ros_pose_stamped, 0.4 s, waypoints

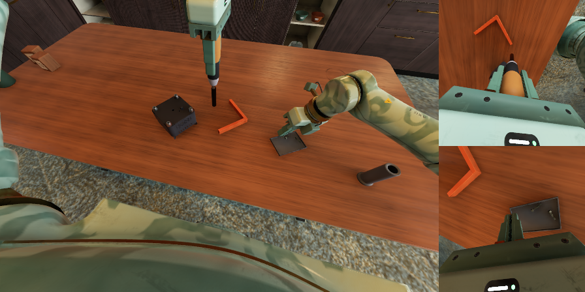R 520 -127 63, 7 33 -94, 46 -85 -26, 3. L 498 110 284, 0 1 -100, -100 0 0, 34. Base. Head 14 60. Camera 181 16 482, 48 12 -87, 24 -97 0
right_pose: {position: {x: 0.5201, y: -0.1270, z: 0.0625}, orientation: {x: -0.958, y: -0.228, z: -0.073, w: 0.155}}
right_gripper: {position: 0.0028}
left_pose: {position: {x: 0.4981, y: 0.1100, z: 0.2844}, orientation: {x: -0.706, y: 0.708, z: 0.005, w: 0.003}}
left_gripper: {position: 0.0341}
base: {forward: 0.0000, left: 0.0000, turn_left: 0.000}
head: {pan: 0.245, tilt: 1.052}

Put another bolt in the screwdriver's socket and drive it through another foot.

right_pose: {position: {x: 0.5125, y: -0.0753, z: 0.0771}, orientation: {x: -0.954, y: 0.018, z: -0.049, w: 0.295}}
right_gripper: {position: 0.0000}
left_pose: {position: {x: 0.4930, y: 0.0879, z: 0.2923}, orientation: {x: -0.706, y: 0.708, z: 0.005, w: 0.004}}
left_gripper: {position: 0.0004}
